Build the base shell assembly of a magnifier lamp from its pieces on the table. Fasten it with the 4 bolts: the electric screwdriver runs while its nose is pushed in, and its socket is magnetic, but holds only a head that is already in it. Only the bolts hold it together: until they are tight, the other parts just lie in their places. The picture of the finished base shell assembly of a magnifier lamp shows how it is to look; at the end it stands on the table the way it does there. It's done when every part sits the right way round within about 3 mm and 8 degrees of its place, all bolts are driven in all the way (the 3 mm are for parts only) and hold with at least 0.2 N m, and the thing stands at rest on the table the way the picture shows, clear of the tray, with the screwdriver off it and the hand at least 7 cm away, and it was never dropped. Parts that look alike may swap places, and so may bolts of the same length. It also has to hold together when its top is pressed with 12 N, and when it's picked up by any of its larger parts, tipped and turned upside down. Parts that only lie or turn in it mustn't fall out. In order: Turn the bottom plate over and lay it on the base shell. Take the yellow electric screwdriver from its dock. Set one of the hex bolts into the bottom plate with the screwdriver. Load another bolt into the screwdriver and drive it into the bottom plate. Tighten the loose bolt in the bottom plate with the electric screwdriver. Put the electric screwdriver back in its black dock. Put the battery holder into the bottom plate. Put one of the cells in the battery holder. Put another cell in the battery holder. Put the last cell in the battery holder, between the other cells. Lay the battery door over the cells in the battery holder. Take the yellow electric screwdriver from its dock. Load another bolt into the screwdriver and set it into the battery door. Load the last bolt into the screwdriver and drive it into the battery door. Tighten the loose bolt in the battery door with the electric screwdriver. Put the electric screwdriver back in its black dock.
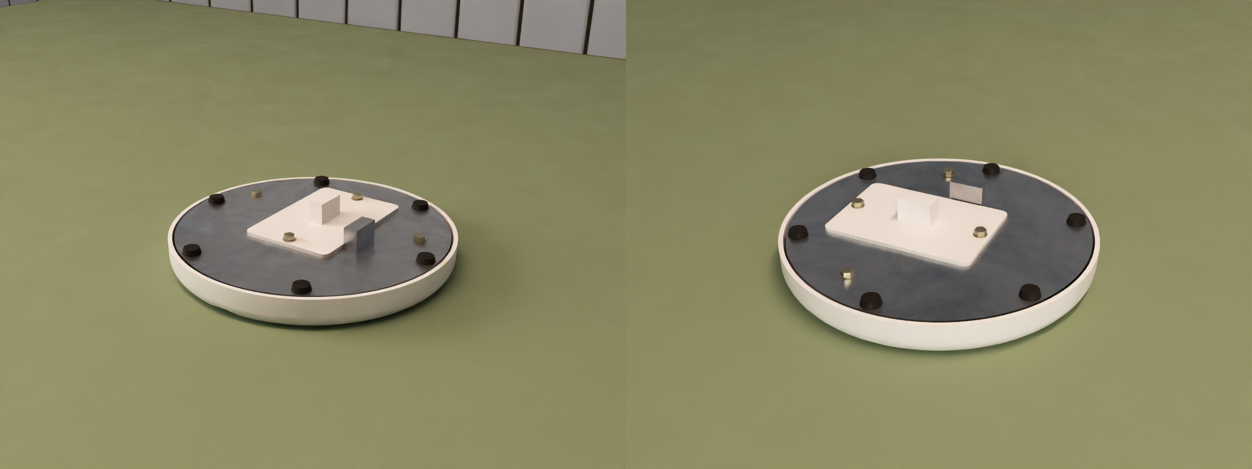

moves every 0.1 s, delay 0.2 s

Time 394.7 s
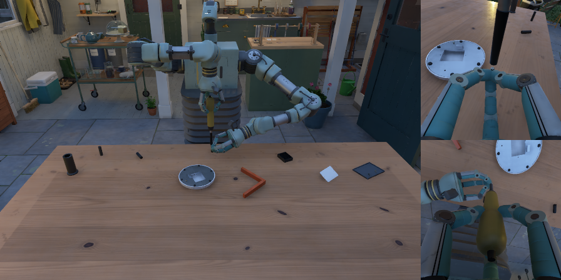C531 R496628528501600501403500526023t500481645i517511645m483509645e427571538 L500677528410532470456445571000t500505643i504499643m495497644e616643570

Rt502528483
Rt502528483
R499498501t502528483
Rt502528483
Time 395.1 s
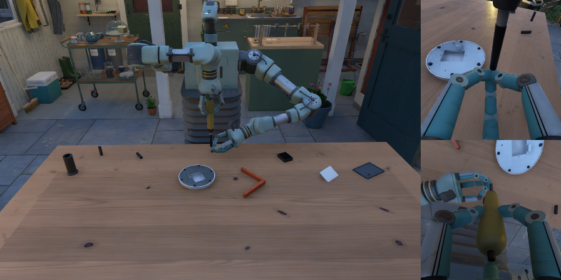C531 R496630528501600501403500525023t500481645i517510645m483509645e427572538 L500677528410532470456445571000t500505643i504499643m495497644e616642570

Rt502528483
Rt502528483
Rt502528483
Rt502528483m527486482
Rt502528483
Rt502528483i468476473
Rt502528483i469476473m527485482
Rt502528483
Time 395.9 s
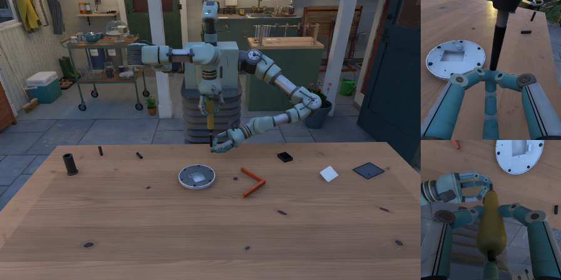C531 R496631528501600501403500525023t500481645i518510645m484509645e427573538 L500677528410532470456445571000t500505643i504499643m495497644e616642570

Rt502528483
Rt502528484
Rt502528484i468477474
R499500502t502528483
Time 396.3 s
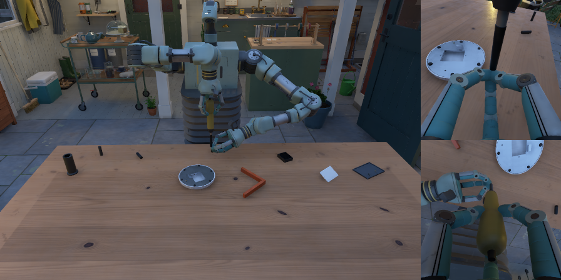C531 R496631528501600501403500525023t500481645i518510645m484509645e427573538 L500677528410532470456445571000t500505643i504499643m495497644e616642570

R499501502t502529482i468477473
Rt502529482
R499500501500506500500t502529482
R499499501500518500500t502528482
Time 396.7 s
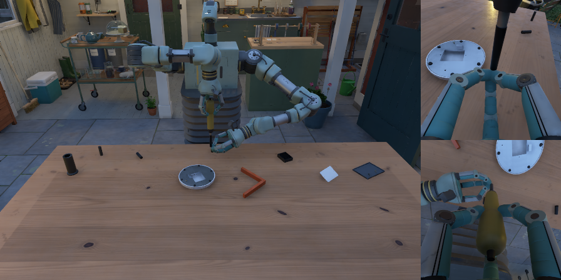C531 R496631528501600501403500525023t500481645i518510645m484509645e427573538 L500677528410533470456445571000t500505643i504499643m495497644e616642570

R499499501500531500500t502528482
R500498501500540500500t502528483
R500499501500544500500t502528483
R500499501500546500500t502528483
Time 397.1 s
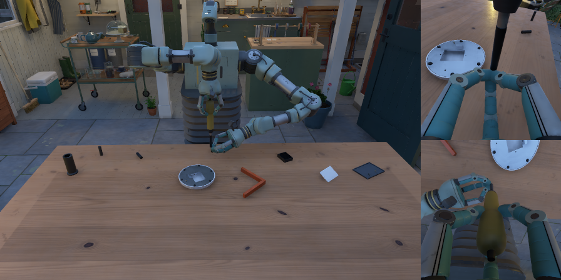C531 R496631528501600501411500546023t500481645i518510645m484509645e427573538 L500677528410533470456445571000t500505643i504499643m495497644e616643570

R499499501500546500500t502528483
R500499501500547500500t502528483
R500499501499541500500t502528483e501511497
R500499501500527500500t502528483
